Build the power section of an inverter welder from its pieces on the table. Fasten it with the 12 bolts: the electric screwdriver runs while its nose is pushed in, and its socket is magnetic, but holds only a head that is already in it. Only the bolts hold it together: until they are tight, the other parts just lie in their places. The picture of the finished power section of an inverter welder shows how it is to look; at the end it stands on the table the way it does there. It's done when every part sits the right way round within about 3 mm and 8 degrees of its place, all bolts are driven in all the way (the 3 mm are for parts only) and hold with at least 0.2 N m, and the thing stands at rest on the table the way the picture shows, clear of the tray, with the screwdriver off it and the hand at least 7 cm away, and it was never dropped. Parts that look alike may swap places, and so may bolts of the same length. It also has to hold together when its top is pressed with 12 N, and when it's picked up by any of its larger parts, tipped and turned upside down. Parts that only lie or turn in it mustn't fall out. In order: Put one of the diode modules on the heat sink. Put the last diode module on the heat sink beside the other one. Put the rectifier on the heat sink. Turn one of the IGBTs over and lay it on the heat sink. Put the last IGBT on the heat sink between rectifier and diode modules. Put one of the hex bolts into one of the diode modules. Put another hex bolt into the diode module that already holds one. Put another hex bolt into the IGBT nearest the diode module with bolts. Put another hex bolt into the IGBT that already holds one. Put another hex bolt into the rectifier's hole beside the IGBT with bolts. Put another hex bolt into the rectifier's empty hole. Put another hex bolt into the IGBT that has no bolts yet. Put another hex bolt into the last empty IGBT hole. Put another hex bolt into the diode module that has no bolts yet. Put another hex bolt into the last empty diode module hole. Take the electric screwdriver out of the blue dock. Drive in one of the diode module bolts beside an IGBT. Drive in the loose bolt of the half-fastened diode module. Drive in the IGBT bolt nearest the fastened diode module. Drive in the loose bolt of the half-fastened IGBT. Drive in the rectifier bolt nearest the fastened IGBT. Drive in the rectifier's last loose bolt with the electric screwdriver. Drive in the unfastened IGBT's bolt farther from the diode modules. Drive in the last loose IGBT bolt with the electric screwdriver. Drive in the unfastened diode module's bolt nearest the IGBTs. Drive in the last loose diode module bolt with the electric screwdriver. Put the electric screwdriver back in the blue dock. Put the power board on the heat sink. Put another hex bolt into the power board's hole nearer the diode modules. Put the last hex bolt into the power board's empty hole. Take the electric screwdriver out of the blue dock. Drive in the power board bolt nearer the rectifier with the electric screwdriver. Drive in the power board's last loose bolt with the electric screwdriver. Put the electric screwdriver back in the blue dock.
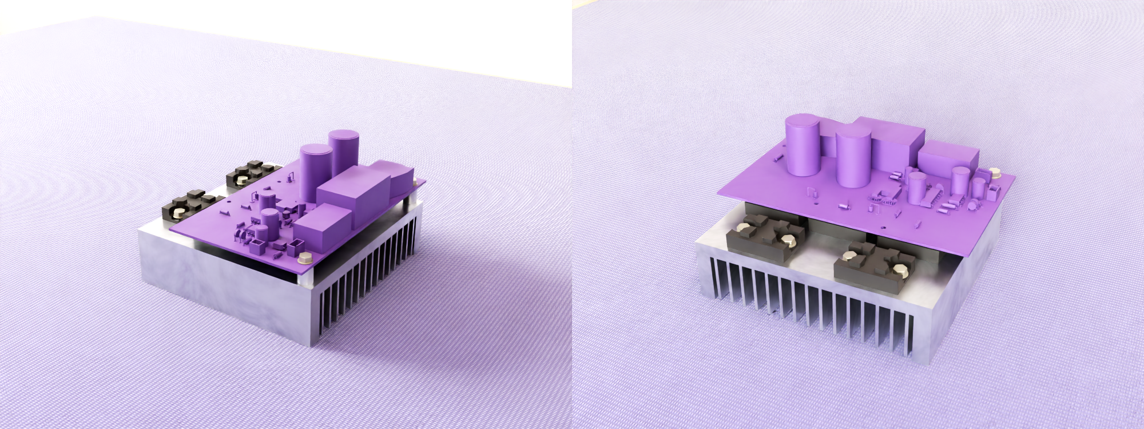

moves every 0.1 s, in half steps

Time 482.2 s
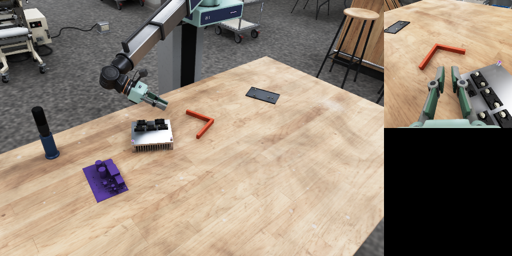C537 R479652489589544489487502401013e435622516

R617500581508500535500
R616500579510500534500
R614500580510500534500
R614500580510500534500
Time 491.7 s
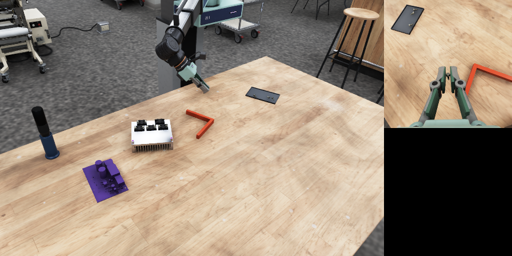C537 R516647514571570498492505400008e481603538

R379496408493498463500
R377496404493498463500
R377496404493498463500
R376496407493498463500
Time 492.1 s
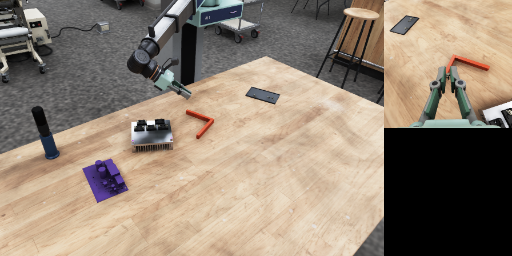C537 R497646499584554496494503400008e458611523

R376496411494498462500
R377498416494498462500
R384506421495496464500
R396520430496498468500
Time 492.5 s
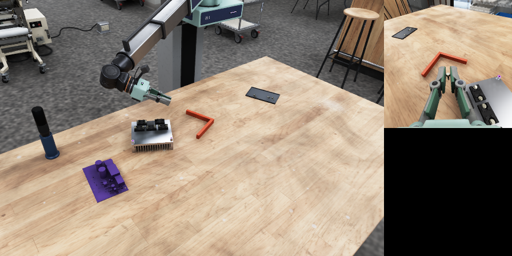C537 R481646486593538496495501400008e435620509

R423542445495498475500
R449556462
R475558480498500492500
R488544491
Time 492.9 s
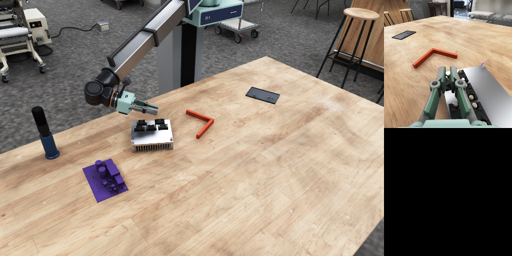C537 R468653477597525497497500400008e424632501

R496526498
hold
hold
R500502500
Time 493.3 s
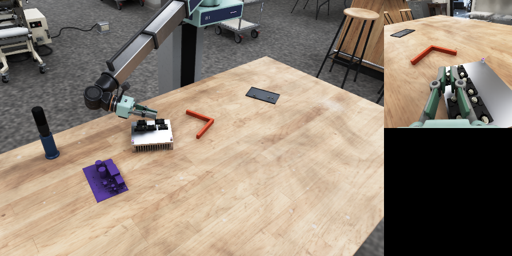C537 R468656477597524496496500400008e423636500

hold
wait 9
R500502500499500498500
R500504500
R500508500497500499500
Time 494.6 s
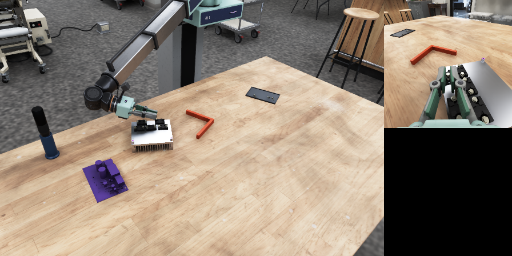C537 R468657477597524496496499400008e423636500

R500510500
R500512500
R500512500
R500510500
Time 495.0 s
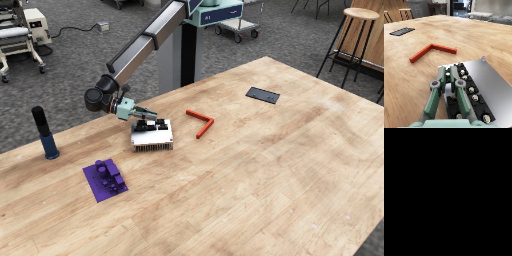C537 R468659477597524496496498400008e423638500

R500508500
R500508500
R500508500
R500508500
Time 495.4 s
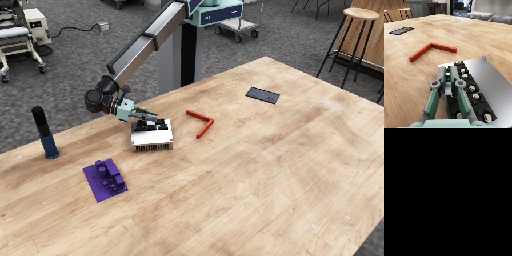C537 R468660477597524496496498400008e423639500

R500508500
R500508500
R500508500
hold
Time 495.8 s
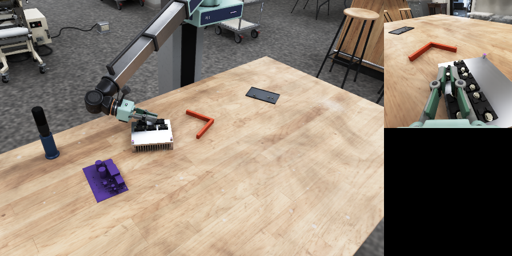C537 R468661477597524496496498400008e423640500

hold
R500500500
hold
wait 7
R500500500500500500514
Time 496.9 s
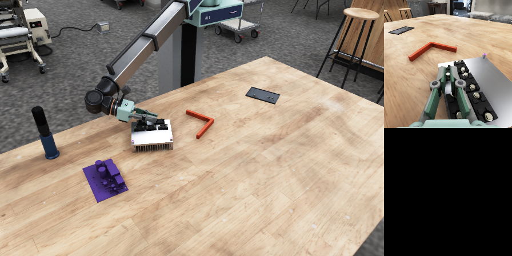C537 R468661477597524496496498400008e423640500

R500500500500500500505
hold
hold
hold
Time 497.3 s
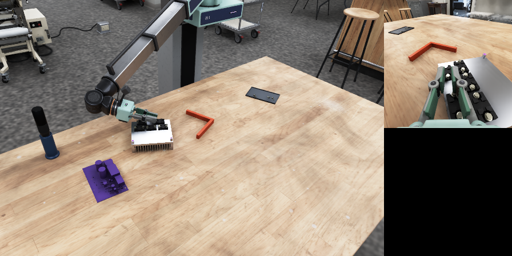C537 R468661477597524496496498400013e423640500

hold
hold
hold
hold
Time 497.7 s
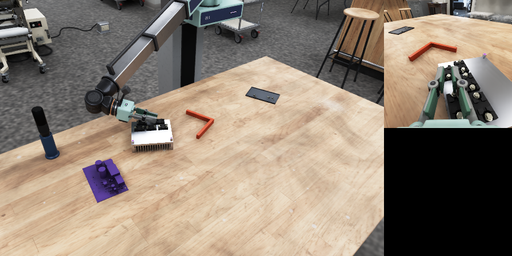C537 R468661477597524496496498400013e423640500

hold
hold
hold
hold
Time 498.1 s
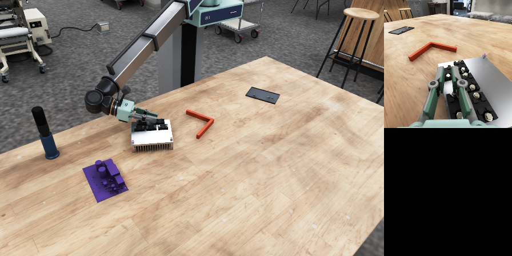C537 R468661477597524496496498400013e423640500

hold
hold
hold
hold
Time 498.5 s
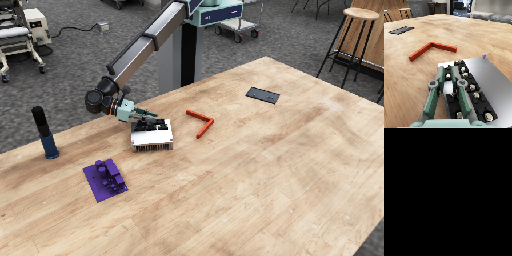C537 R468661477597524496496498400013e423640500

hold
hold
hold
hold
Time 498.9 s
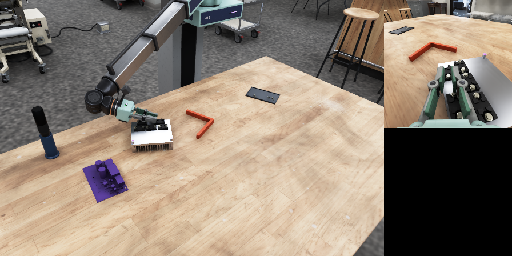C537 R468661477597524496496498400013e423640500

hold
hold
hold
hold
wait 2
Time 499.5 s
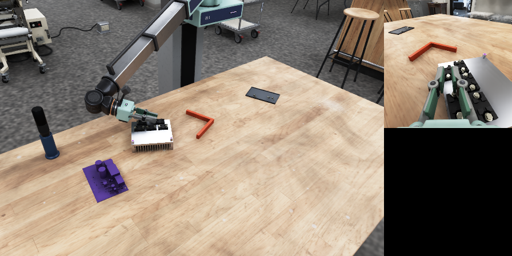C537 R468661477597524496496498400013e423640500

hold
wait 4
R500496500
R499486498
R506470503499498503500
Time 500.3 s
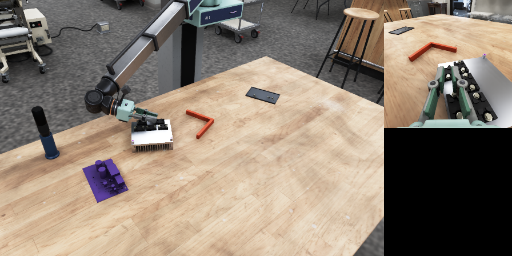C537 R468660477597524496496498400013e423639500

R519454512500496509500
R543452526503492521500
R569460544502486536500
R591474559502480547500
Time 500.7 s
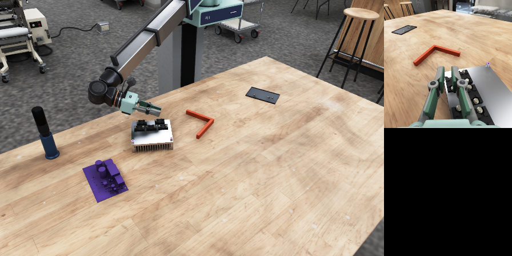C537 R471654479595530499499499400013e429629502

R604486570502476556500
R610496580500476562500
R614504587499474563500
R615506589494472563500
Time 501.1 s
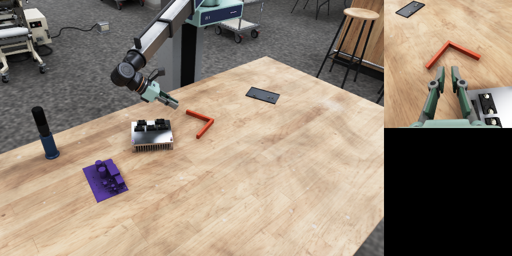C537 R490652492579561511513501401013e453613509

R613504586493468561500
R612502581491464558500
R612504577489460554500
R614506576486454549500
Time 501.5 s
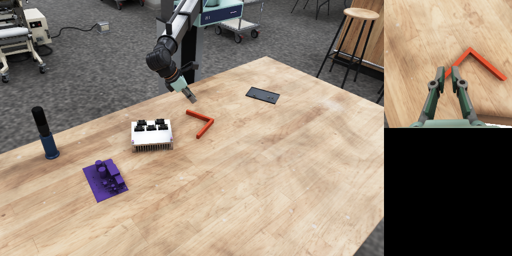C537 R507653506553583520531504405013e482602518

R615504577484448546500
R615504577484440541500
R612502577484434537500
R610500576483430530500
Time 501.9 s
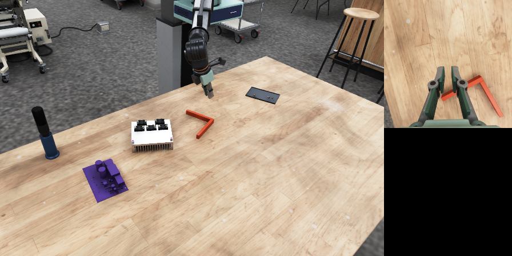C537 R525653518524594524557506418013e512597528

R609500574483428526500
R608500572484426521500
R604498570484424516500
R600498563486424512500
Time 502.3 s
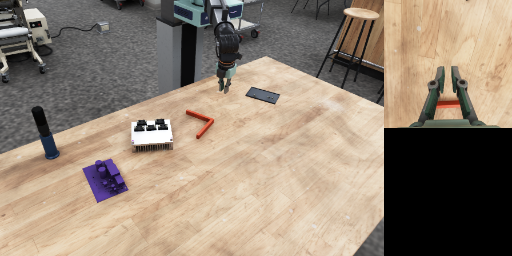C537 R542653529503598520584509446013e537594542

R596498560487424510500
R593498558489422509500
R589500560490422506500
R586498559489422504500
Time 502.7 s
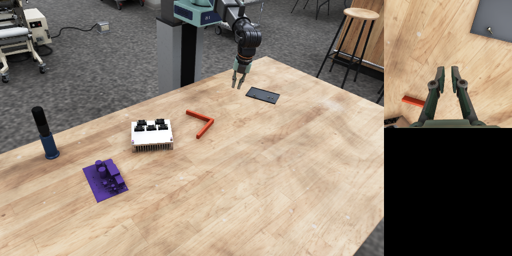C537 R557653539490599512598511485013e556593555

R584498556488422502500
R585500553488422502500
R585502553489424501500
R580514549491430500500
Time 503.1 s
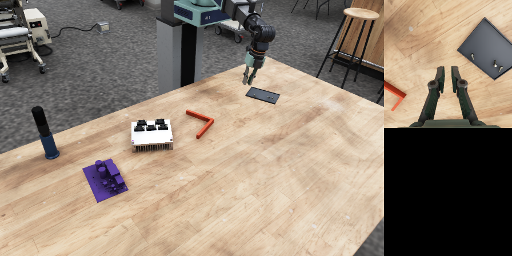C537 R570653547486599500596514526013e569593569

R569534544492440498500
R552554535492456498500
R534568524495472498500
R520568514497484499500
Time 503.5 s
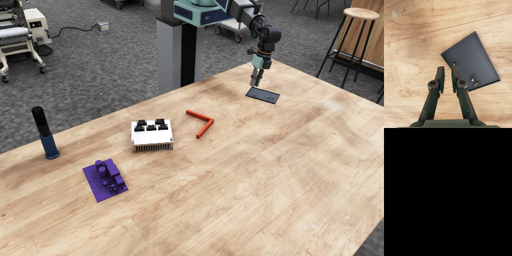C537 R579660553487599492585515551013e576599579

R509556508
R503540505
R501522502
hold
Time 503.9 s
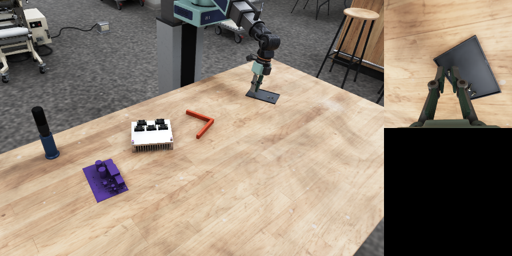C537 R580667554487599492583515554013e577605580

hold
hold
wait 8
R498502501501500497500
R497504499501498497500
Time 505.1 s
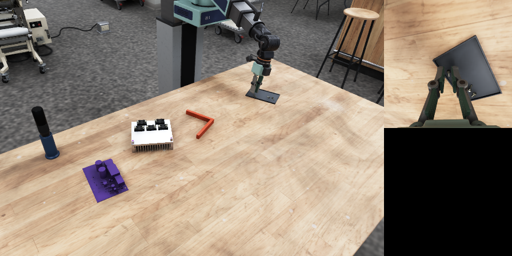C537 R581668554488599492583515554013e576605580

R497508499
R499510498
R500512500
R500514500
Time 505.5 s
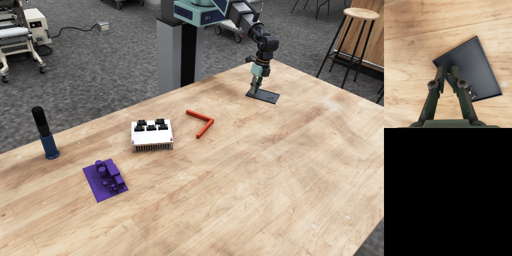C537 R580669554489599492583514555013e576607580

R500514500
R500516500
R500516500
R500516500
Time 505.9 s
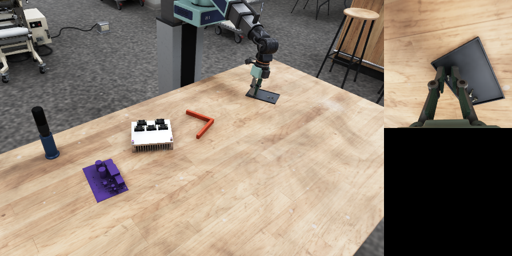C537 R580671554489599492583514555013e576609580

R500516500
R500500500
hold
hold
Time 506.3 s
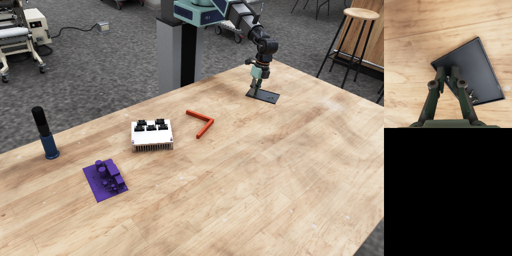C537 R580672554489599492583514555013e576609580

hold
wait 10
R500500500500500500493
R500500500500500500493
R500500500500500500493
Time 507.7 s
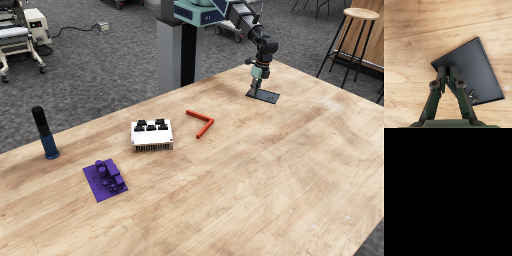C537 R580671554489599492583514555008e576609580

hold
R500494500
R500484500
R500464500
R500440500
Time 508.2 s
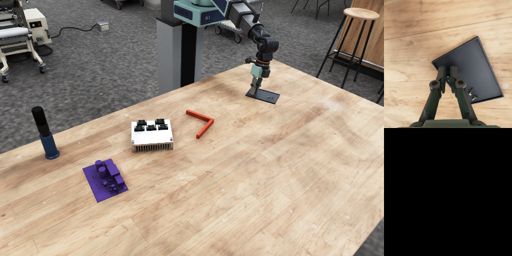C537 R580670554489599492583514555008e576607580

R494422497503498501500
R482412489506494503500
R460422474514488508500
R435446454522482515500
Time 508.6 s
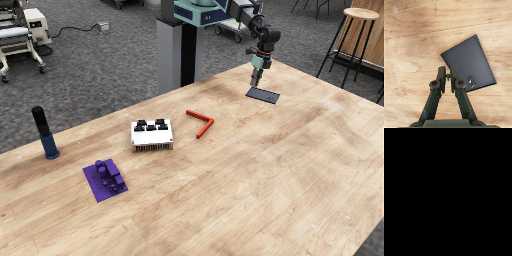C537 R578657553488599494581513557008e574596578

R411470436530476520500
R395486419534470524500
R386492415535468526500
R383492415536466530500
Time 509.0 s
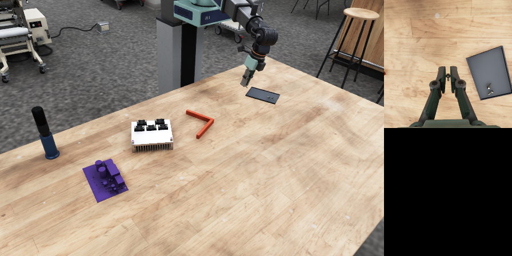C537 R563653542476597508570512570008e568594560

R383492415534466531500
R385492414533466534500
R384496412530466536500
R382498413529464539500
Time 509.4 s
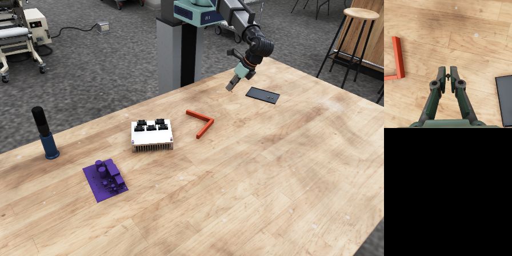C537 R545652528457588519554508584008e562598541

R380500414525464541500
R378498410524464542500
R379498408522464543500
R379498408520462544500
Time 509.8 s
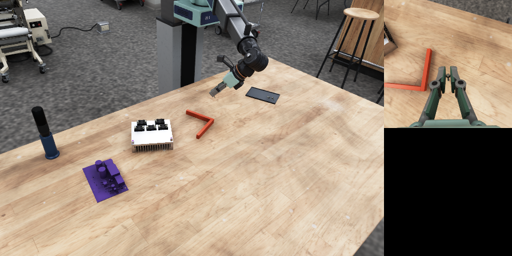C537 R526651514436574520535506593008e557605526

R380500409517462546500
R380498409514462545500
R379498408512462546500
R381500407510460547500
